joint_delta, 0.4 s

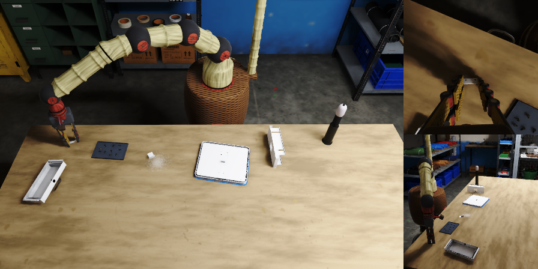R joints 60 50 21 42 0 66 96, 425 -692 781, 0 0 -100, -41 91 0, 30. Torso joints 82. Base. Camera 1374 -85 1893, -66 0 -75, 0 100 0

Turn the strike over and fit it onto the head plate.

R499483499509503510498470 B500500500
